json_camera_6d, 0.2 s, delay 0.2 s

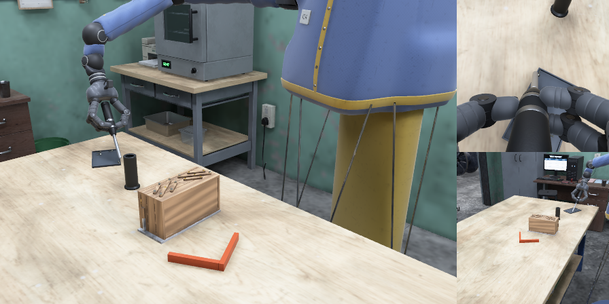R -410 -81 1543, 31 94 -17, -77 14 -62, 16, tips 0 -24 159, 15 16 158, -15 13 160. Base. Camera 593, 0 -93 -37
{"arm": {"position": [-0.410, -0.081, 1.543], "rotation": [0.557, -0.323, -0.766, -0.771, 0.143, -0.621], "gripper": 0.016, "thumb": [0.000, -0.024, 0.159], "index": [0.015, 0.016, 0.158], "middle": [-0.015, 0.013, 0.160]}, "base": [0.000, 0.000, 0.000]}

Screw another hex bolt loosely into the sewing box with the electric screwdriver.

{"arm": {"position": [-0.415, -0.076, 1.556], "rotation": [0.288, -0.396, -0.872, -0.880, 0.249, -0.404], "gripper": 0.001, "thumb": [0.000, -0.012, 0.153], "index": [0.015, 0.003, 0.150], "middle": [-0.015, 0.006, 0.157]}, "base": [0.000, 0.000, 0.000]}
